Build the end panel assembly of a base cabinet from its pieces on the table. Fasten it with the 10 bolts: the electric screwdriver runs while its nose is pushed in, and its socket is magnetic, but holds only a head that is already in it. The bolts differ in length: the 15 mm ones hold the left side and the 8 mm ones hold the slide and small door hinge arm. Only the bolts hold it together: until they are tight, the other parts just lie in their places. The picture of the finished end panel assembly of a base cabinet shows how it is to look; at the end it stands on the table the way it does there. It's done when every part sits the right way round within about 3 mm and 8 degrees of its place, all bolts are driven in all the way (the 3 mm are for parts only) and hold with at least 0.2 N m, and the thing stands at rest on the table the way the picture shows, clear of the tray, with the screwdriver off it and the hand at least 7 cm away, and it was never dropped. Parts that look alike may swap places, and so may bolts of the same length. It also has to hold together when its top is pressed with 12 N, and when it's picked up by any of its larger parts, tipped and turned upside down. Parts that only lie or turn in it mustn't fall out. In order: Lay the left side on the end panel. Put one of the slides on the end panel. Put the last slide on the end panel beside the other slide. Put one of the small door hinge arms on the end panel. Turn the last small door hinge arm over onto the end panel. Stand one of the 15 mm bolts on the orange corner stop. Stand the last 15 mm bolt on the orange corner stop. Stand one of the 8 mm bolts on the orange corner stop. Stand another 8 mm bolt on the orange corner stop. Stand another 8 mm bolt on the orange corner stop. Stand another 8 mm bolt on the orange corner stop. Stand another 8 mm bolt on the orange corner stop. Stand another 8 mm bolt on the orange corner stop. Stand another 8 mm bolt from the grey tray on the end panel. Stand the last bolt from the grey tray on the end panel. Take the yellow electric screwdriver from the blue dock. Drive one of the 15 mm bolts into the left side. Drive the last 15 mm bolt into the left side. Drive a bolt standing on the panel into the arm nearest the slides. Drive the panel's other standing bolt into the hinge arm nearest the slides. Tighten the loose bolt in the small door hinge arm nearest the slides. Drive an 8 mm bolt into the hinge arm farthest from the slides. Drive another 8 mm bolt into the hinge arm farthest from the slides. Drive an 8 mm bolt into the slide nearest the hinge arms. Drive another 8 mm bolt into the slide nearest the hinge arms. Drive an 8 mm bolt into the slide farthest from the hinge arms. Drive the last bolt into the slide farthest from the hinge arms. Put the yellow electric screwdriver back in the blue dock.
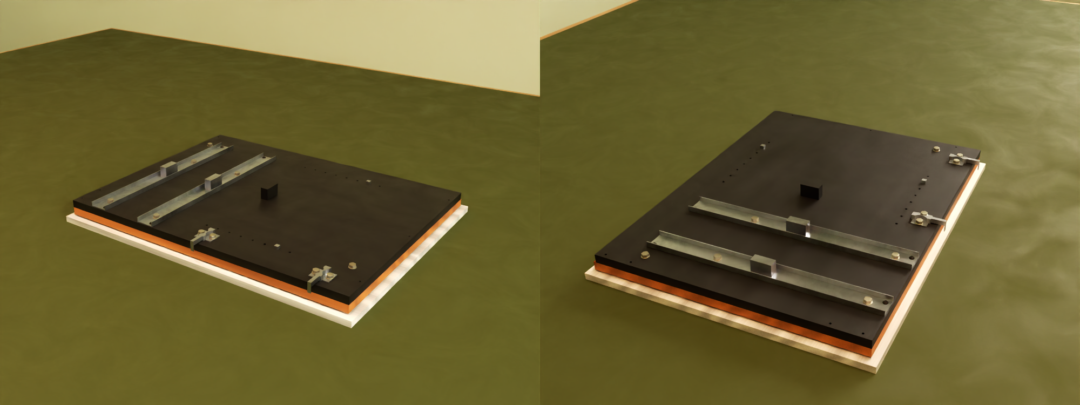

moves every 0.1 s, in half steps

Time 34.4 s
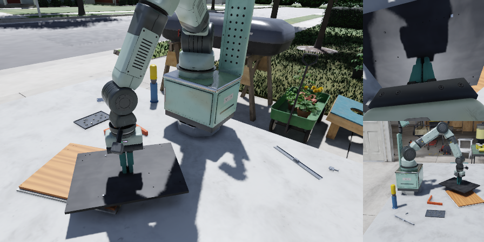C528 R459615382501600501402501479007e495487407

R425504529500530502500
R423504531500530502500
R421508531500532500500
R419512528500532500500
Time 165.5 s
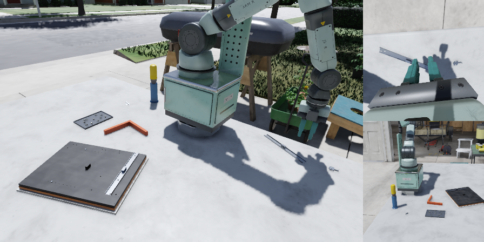C528 R620614433500600500585500448026e581485442

R464500510500436500500
R462502508500436500500
R462504508500434500500
R466506507500438500500
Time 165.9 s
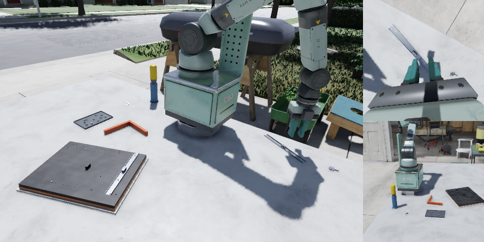C528 R611615435500600500600500500026e577482439

R466510507500438502500
R470516509500446502500e491506482
R474520507502458500500
R482524505502472500500
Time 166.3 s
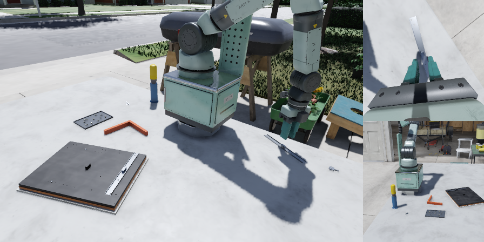C528 R605618436500600501593500536026e575483435

R488526503500484500500
R494524502
R498518498500498500500
R502510498
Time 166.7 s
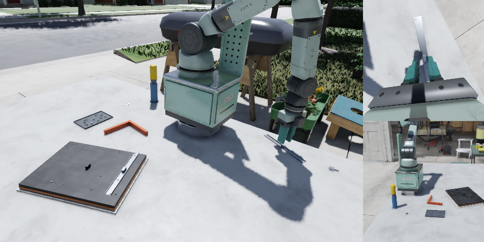C528 R603623436499600501591500541026e578487436

hold
R500500500
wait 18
R500504500
R502508502
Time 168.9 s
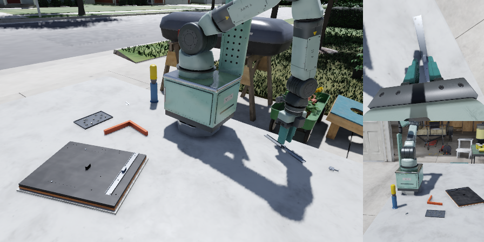C528 R603623436499600501591500541026e579487436

R502514502
R502518500
R502518500498500500500
R504516502
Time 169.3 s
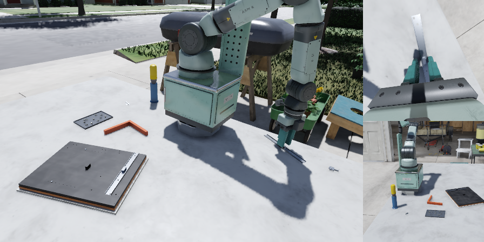C528 R604627437499600500591501541026e582490437

R504512502
R502508500500502500474
R500504500
hold
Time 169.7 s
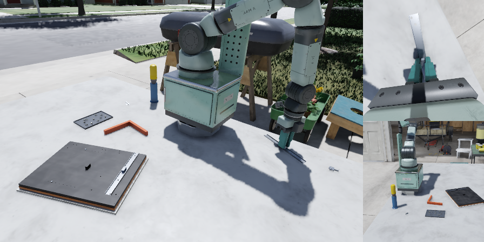C528 R604629437499600500592501540008e583492438

hold
hold
hold
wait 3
Re511498521
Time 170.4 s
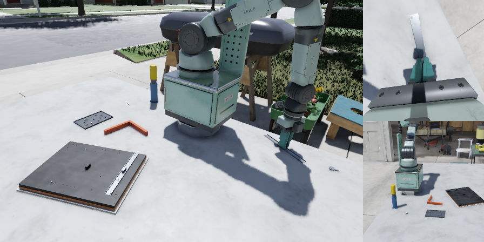C528 R604629437499600500592501540007e583492438

hold
hold
R500498500
R500490500
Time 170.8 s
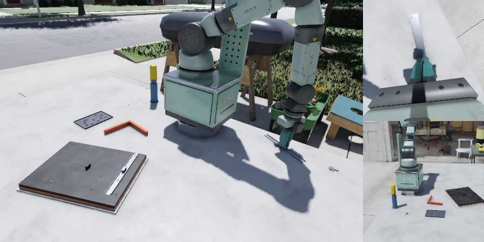C528 R604629437499600500592501540007e585491440

R500478500
R498464500
R492450496
R479448485500502502500
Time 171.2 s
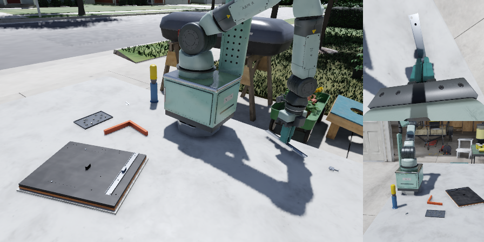C528 R604623437500600500592501540007e580485440

R463454470500506500500
R446466456500510500500
R437476441500512500500
R429484431502510500500
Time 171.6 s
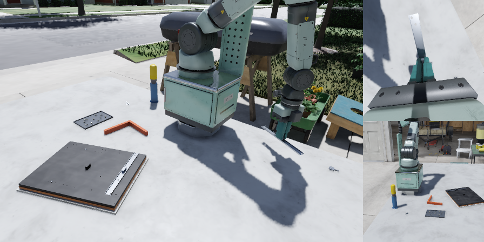C528 R593613427500600500594501534007e569477434

R425488425500510500500
R423490423500512502500
R423490429500512502500
R419490430500512500500
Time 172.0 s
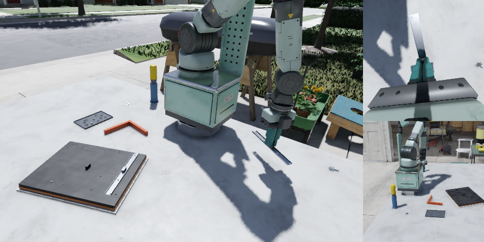C528 R579611413499600500596501527007e553475424

R415492434500512500500
R409494436500512500500
R410496442500510500500
R410498452500510500500
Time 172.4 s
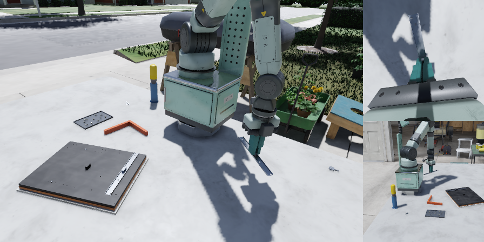C528 R558610398500600501598500518007e536475417

R404498458498512502500
R399498468498510502500
R395496475500510500500
R397496483500512500500
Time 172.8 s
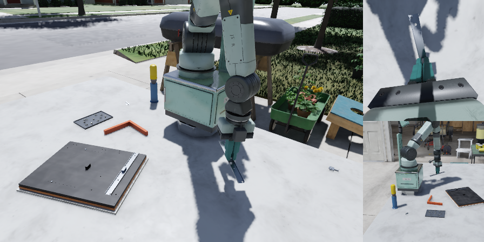C528 R536609391500600500599500510007e520474414

R400498492500512500500
R398502498500510500500e420502504
R394506501500510500500
R394508507500510502500
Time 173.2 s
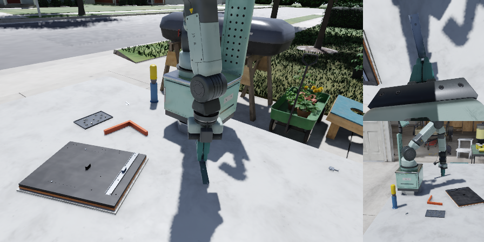C528 R514610390500600500600500502007e502474415

R397508514500510502500
R393510519500510500500
R393510523500510500500
R393506527500510500500
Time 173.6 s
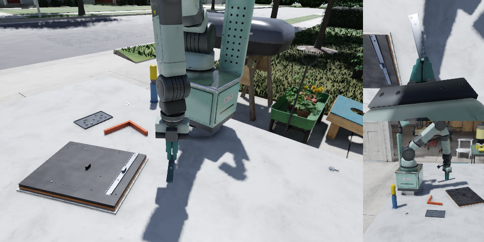C528 R491612394500600500600500494007e487476419

R397502529500510500500
R399504526500512500500
R399506518500512502500
R400506506500510502500
